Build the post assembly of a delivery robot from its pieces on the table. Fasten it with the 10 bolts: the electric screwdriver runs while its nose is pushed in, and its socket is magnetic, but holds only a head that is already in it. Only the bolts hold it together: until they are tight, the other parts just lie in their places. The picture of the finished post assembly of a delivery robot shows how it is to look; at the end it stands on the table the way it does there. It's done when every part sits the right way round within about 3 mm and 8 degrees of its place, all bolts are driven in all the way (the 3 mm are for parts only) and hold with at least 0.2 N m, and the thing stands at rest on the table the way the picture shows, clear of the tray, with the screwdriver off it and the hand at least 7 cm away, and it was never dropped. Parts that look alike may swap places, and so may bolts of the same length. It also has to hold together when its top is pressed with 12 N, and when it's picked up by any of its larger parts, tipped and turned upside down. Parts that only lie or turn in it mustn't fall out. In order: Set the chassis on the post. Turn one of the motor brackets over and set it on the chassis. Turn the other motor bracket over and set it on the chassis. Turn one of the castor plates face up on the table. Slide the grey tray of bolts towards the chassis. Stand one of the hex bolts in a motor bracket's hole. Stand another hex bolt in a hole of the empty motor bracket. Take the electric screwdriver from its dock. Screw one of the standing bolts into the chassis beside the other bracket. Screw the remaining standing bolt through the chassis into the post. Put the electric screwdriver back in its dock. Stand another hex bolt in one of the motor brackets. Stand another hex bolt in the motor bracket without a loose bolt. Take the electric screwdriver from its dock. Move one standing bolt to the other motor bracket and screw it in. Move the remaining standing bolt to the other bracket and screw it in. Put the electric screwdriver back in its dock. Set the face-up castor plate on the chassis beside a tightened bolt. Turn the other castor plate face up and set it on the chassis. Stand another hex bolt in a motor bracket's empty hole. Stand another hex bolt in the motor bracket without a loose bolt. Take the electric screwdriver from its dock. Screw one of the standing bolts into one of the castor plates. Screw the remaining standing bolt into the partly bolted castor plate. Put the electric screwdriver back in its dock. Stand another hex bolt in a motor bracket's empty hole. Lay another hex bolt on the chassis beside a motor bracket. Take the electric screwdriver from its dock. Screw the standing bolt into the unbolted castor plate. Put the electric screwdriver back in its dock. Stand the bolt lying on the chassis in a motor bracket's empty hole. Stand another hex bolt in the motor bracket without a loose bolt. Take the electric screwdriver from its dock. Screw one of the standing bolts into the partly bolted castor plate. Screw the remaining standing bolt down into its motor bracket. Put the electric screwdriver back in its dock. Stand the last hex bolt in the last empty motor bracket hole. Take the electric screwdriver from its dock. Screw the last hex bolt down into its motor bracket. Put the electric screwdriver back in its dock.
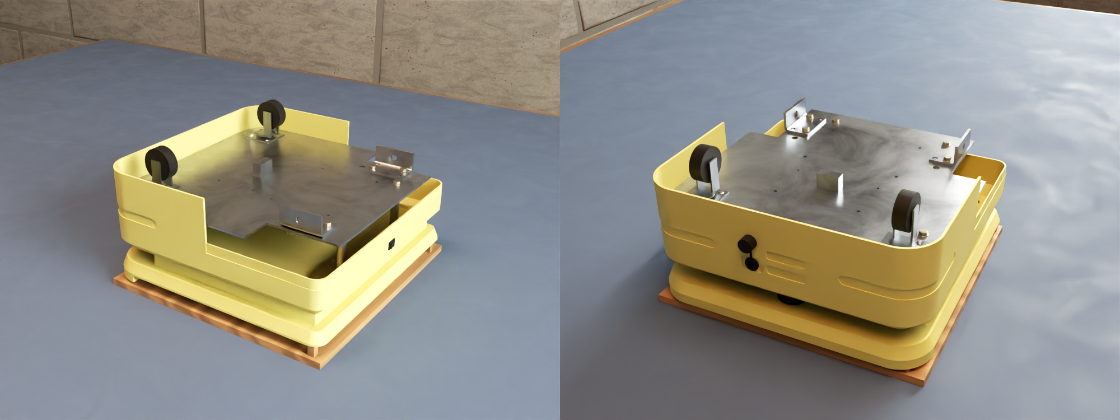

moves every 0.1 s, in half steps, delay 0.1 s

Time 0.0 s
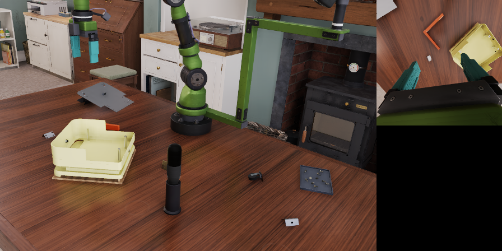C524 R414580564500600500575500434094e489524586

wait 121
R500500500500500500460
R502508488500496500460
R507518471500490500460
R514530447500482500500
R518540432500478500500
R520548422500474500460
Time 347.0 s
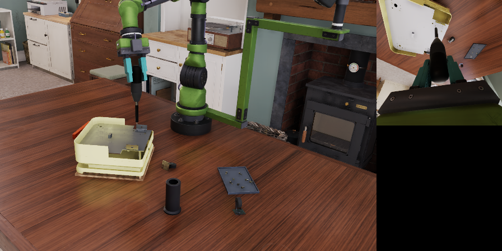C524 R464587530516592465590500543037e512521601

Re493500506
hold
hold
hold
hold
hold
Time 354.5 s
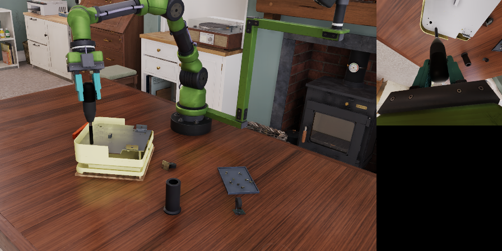C524 R435591494515594468590501543037e487532560

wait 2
R501502498
R503506499
R503508499
R500506500
R500506500
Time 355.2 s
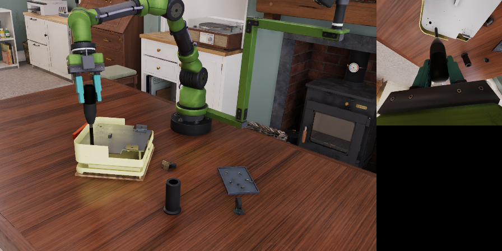C524 R435593493515594468590501543037e487532560

R500504500
R501504498
R500506500
R500506500
R500498500
hold
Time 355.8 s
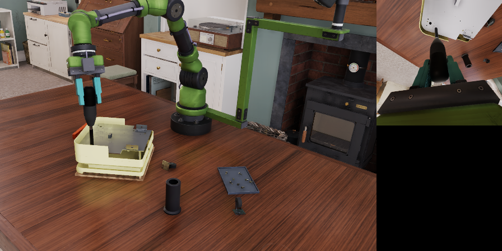C524 R435594493515594468590501543037e487532560

hold
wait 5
R497498501
R494500504
R493500506
hold
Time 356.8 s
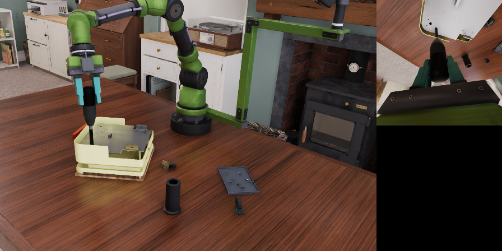C524 R435594494516593468590500543037e487533560

R499500502
R504500500
R508500497
R504500495
hold
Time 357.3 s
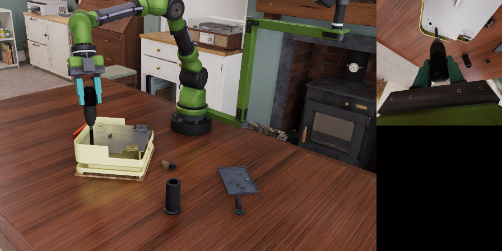C524 R435594493514594468590501543037e487532560

R498500499
R497500501
hold
hold
hold
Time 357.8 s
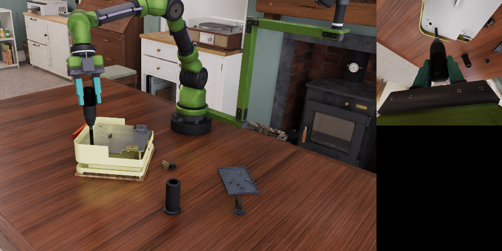C524 R435594493515594468590500543037e487533560

hold
Re487496516
hold
hold
hold
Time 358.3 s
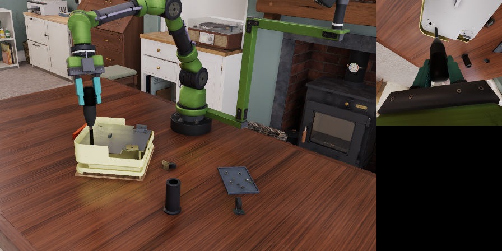C524 R435594493515594468590500543037e485532562

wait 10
R500502500
R500506500
R500508500
R500508500
R500510500
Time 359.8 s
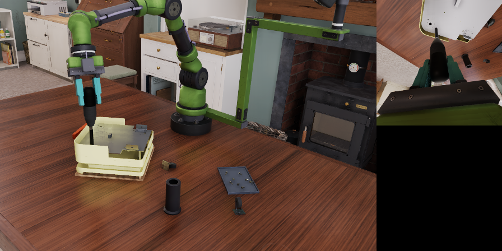C524 R435595493515594468590500543037e485532562

hold
R500508500
R500510500
hold
hold
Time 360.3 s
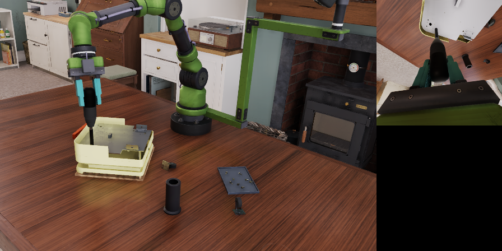C524 R435595494515594468590501543037e485532562

hold
R500510500
hold
hold
R500510500
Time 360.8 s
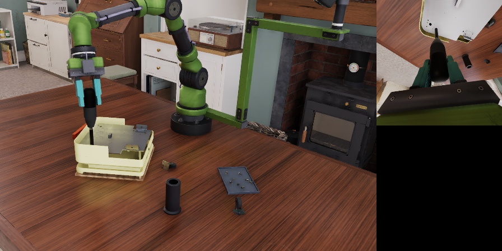C524 R435596494515594468590501543037e485532562

hold
hold
hold
hold
R500510500
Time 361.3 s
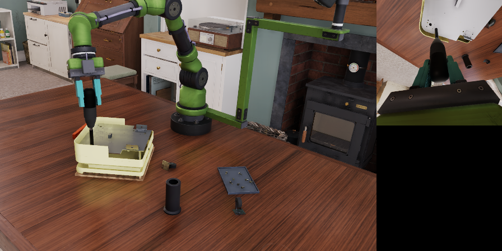C524 R435596494515594468590501543037e485532562

hold
hold
hold
hold
hold
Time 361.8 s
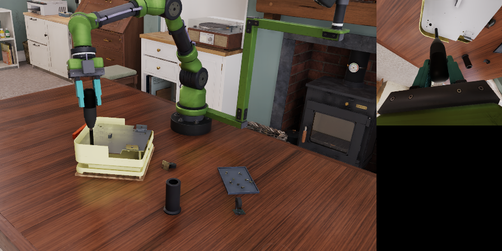C524 R435596494515594468590501543037e485532562

R500510500
hold
hold
hold
hold
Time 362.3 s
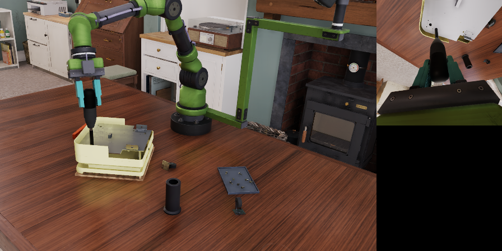C524 R435596494515594468590501543037e485532562

hold
hold
hold
hold
hold
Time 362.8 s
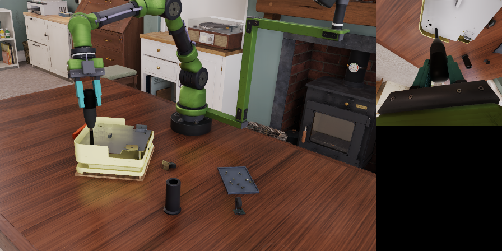C524 R435596494515594468590501544037e485532562

R500510500
hold
hold
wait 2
Re466500532
R500504500
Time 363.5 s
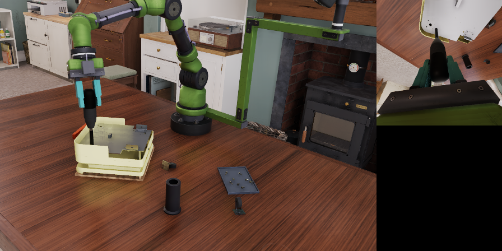C524 R435596494515594468590501543037e485532562

R500494500
R500482500
R500474500
R500464500
R500472500
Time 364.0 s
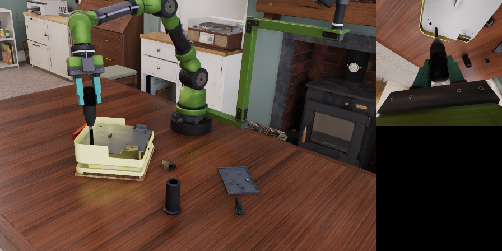C524 R435593494515594468590501543037e482532566

R500480500
hold
hold
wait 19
R501496498
R512486492
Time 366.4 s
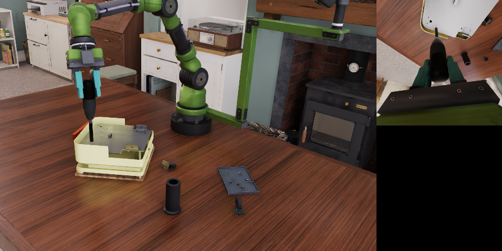C524 R435589494515594468590501543037e482532566

R525474484500498500500
R549472468500496500500
R569482454500494500500
R584490445500494500500
R584494445500494500500
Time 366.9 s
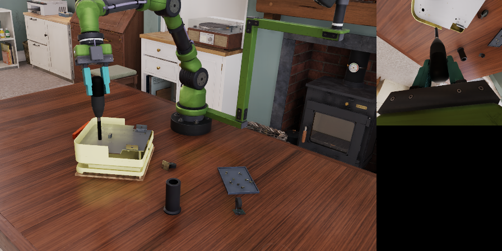C524 R444585487515594469589501546037e485531565

R584496443500494500500
R584498443500494500500
R584498443500494500500
R584498443
R586498443501496498500
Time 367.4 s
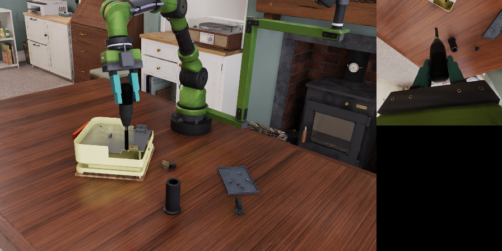C524 R467584472517594470586501550037e491532559

R586500443501494498500
R584500443500494500500
R584502445498494499500
R577512451498494499500
R564524456500494500500
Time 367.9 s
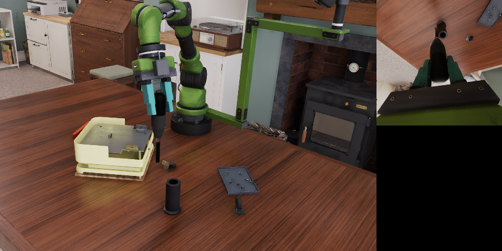C524 R491585455519594471584500555037e497538547

R539550472
R514576491
R502584501
R499574502
R499558502
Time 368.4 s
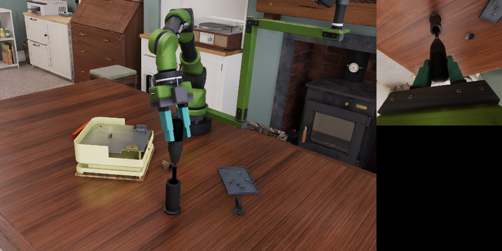C524 R499600450519594471583500556037e497540543

R497540501
R497520501
hold
hold
hold
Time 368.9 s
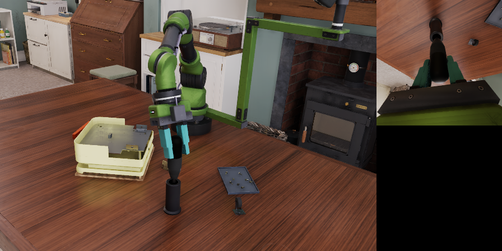C524 R498610450520594472583500556037e496541542

R500498500
R500500500
R500504500
R500506500
R500506500
R500506500
R500506500
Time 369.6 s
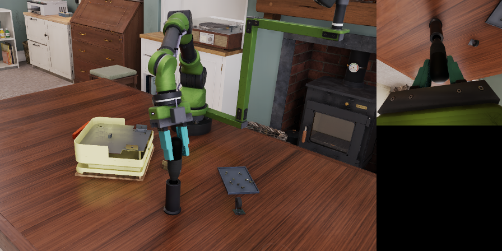C524 R498611450519594472583500556037e496542542

R500506500
R500506500
R499506502
R499508502
R500506500
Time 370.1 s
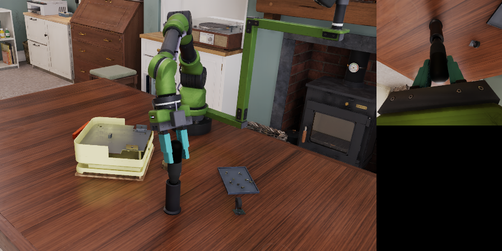C524 R498613450520594472583500556037e496542542

R500506500
R500504500
R500504500
R502504501
R502506501
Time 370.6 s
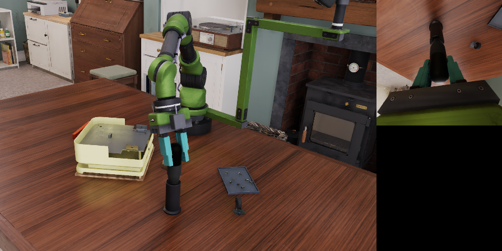C524 R498615450519594472583500556037e496542541

R503506499
R503508499
R500498500500500500500
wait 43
R500498500500500500523
R500500500
hold
hold
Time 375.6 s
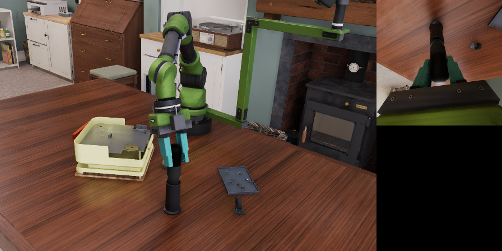C524 R498616450519594472583500556037e496542541

hold
hold
hold
R500486500
R500460500502500501500
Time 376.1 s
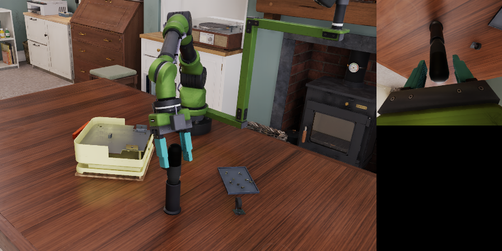C524 R498615450519594472583500556060e496542541

R499434502
R501418503504502501500
R513430516512506502500
R534460539523510502460
R547490557532512502460
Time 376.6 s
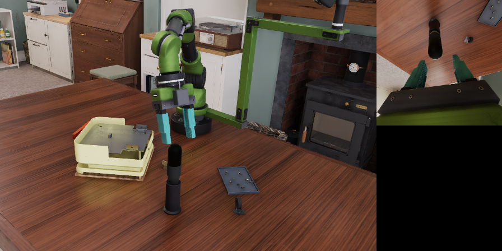C524 R501598454516597480585497553060e500540543

R551508563535514503460
R552522561535516505500
R552530561534516507460
R550536560534514507471
R545542556534514507500
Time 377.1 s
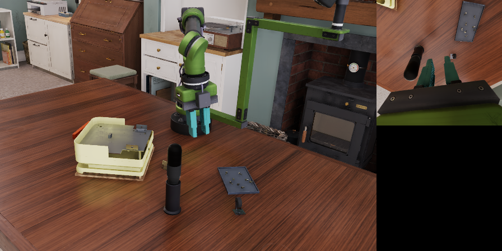C524 R514603469512599505591487539018e506539543

R542546553535514509500
R541550550535514509500
R540554547532514510500
R534558545532514510500
R531560542532514510500
